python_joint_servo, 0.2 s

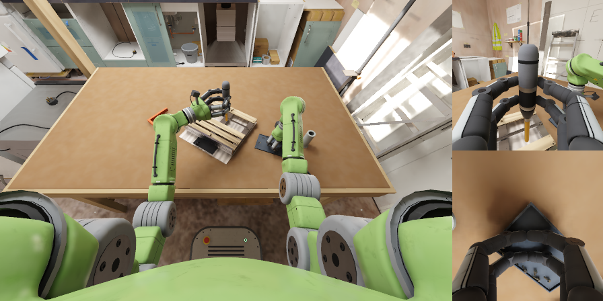R joints 7 3 59 45 52 -140 -68, 541 -260 761, -6 -3 -100, -42 91 0, 0, tips 18 -7 130, 18 6 130, -18 7 130, -18 -7 130. L joints 2 -21 70 58 97 -69 40, 618 3 1000, 57 -82 0, -82 -57 0, 23, tips 18 20 145, 18 -20 145, -18 -19 146, -18 20 146. Torso joints 596. Base. Head 0 58. Camera 102 0 1428, 53 0 -85, 0 -100 0
right.servo_j([0.116, 0.045, 1.025, 0.777, 0.900, -2.436, -1.193])
right.gripper.move(0.000)
right.move_thumb(0.018, -0.007, 0.130)
right.move_index(0.018, 0.006, 0.130)
right.move_middle(-0.018, 0.007, 0.130)
right.move_ring(-0.018, -0.007, 0.130)
left.servo_j([0.029, -0.360, 1.225, 1.017, 1.699, -1.198, 0.695])
left.gripper.move(0.023)
left.move_thumb(0.018, 0.020, 0.145)
left.move_index(0.018, -0.020, 0.145)
left.move_middle(-0.018, -0.019, 0.146)
left.move_ring(-0.018, 0.020, 0.146)
torso.move(0.596)
base.move(0.000, 0.000, 0.000)
head.move(0.000, 1.011)

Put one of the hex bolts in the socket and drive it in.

right.servo_j([0.116, 0.033, 1.062, 0.730, 0.873, -2.400, -1.219])
right.move_thumb(0.018, -0.008, 0.130)
right.move_index(0.018, 0.005, 0.130)
right.move_middle(-0.018, 0.006, 0.129)
right.move_ring(-0.018, -0.006, 0.129)
left.servo_j([0.029, -0.351, 1.204, 1.035, 1.696, -1.199, 0.702])
left.gripper.move(0.009)
left.move_thumb(0.018, -0.011, 0.129)
left.move_index(0.017, 0.022, 0.121)
left.move_middle(-0.019, 0.024, 0.119)
left.move_ring(-0.019, -0.024, 0.118)
torso.move(0.597)
